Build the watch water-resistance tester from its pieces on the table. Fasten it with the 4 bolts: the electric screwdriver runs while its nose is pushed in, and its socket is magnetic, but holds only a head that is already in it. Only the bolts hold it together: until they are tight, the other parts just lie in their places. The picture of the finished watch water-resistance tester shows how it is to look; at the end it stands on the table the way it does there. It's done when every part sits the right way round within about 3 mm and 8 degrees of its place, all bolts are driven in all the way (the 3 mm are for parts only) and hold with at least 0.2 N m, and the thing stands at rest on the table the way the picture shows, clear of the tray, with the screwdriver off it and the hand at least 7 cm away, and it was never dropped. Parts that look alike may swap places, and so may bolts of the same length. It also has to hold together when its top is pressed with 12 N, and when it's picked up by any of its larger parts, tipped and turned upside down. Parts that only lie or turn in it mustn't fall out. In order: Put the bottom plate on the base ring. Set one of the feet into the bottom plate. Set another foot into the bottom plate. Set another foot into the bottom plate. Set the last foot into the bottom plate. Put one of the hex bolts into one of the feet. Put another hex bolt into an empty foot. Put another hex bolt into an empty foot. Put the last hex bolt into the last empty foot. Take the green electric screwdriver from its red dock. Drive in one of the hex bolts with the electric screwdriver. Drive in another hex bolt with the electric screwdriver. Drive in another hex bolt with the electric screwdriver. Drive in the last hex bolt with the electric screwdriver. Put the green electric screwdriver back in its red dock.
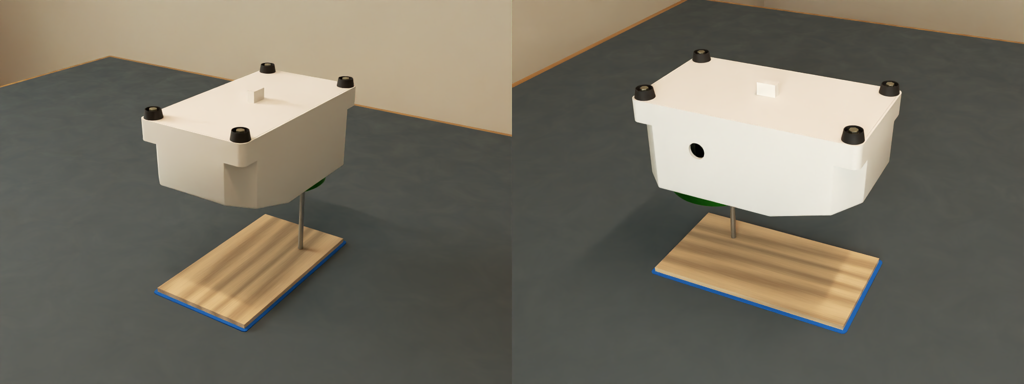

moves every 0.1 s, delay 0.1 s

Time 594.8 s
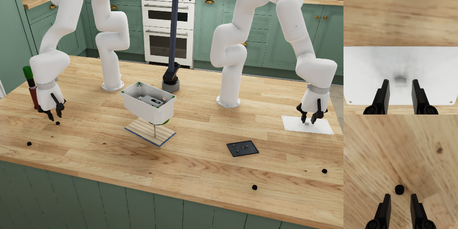C535 R365691520500600500429500430030e411565588 L659696515500600500401500516034e590565549

hold
hold
L500500499
L500500499500500500466
hold
hold
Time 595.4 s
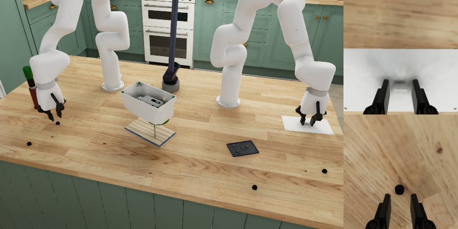C535 R365691520500600500429500430030e411565588 L659699515500600500401500516033e592566547

hold
hold
hold
hold
hold
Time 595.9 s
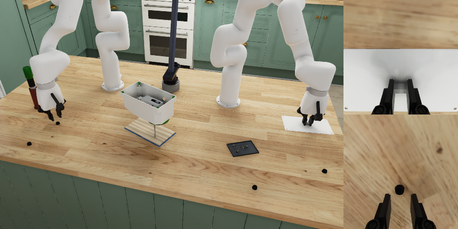C535 R365691520500600500429500430030e411565588 L659699515500600500401500516018e591566547

hold
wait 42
L500497500
L500492500
L500486499
L501481500
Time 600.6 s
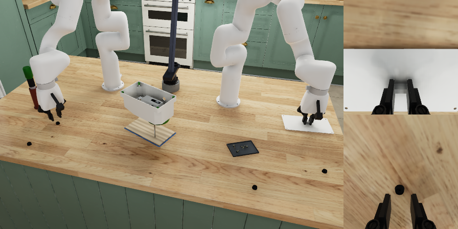C535 R365691520500600500429500430030e411565588 L659697515500600500401500516018e591565548

L499477500500501500500
L496472500500503500500
L485470498500508501500
L472468497500515501500
L462468496500521500500
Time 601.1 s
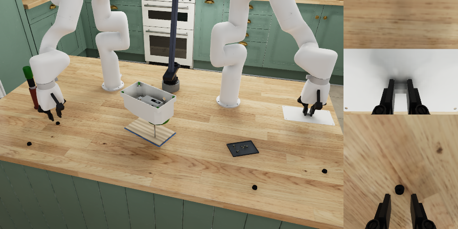C535 R365691520500600500429500430030e411565588 L654683515500600500403500525018e585562562

L458466496500524500500
L458467497501524501500
L456468497501525501500
L457469496500524501500e483515541
L457467496500524501500
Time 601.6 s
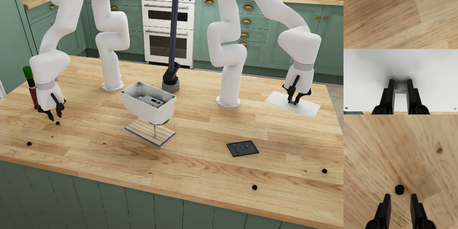C535 R365691520500600500429500430030e411565588 L632666514501600500423500564018e574566591

L456467496501524501500
L456468496501524501500
L455466495500525501500
L455466494500525501500
L456467495500524501500
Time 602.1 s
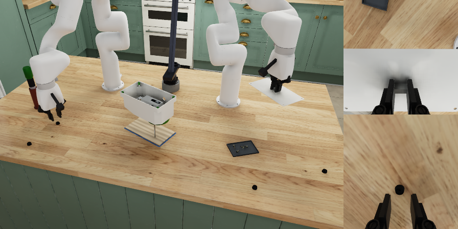C535 R365691520500600500429500430030e411565588 L608648512501600500459501591018e571576611

L456468496501524501500
L455468495501525501500
L453470495501525501500
L452472495500526501500
L451477496500527501500e516495493
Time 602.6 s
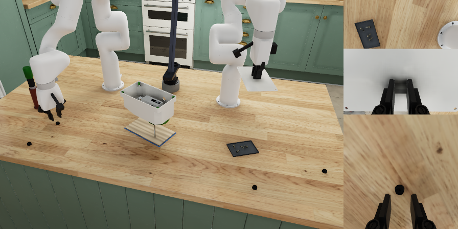C535 R365691520500600500429500430030e411565588 L585632510501600500503500600018e580580616

L448480495500529501500
L448484495500528501500
L447488495501529501500
L447491495500530500500
L447496495500529500500
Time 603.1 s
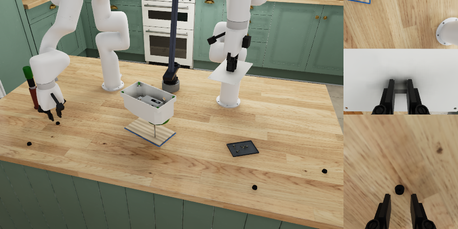C535 R365691520500600500429500430030e411565588 L557624508500600500554500584018e589576609

L447499495500529501500
L446503495500530501500
L448505496500529500500
L447508496500529500500e490486471
L448510496500528501500
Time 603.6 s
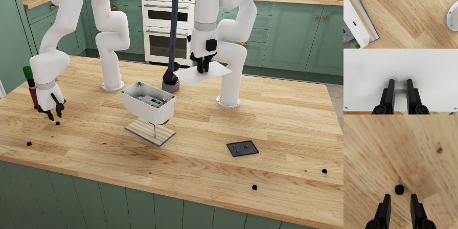C535 R365691520499600500429500430030e411565588 L529625506501600500591499543018e591568593

L446510495500529501500
L448511495500529501500
L448510495500529501500
L448511495499528501500
L448511495499528500500
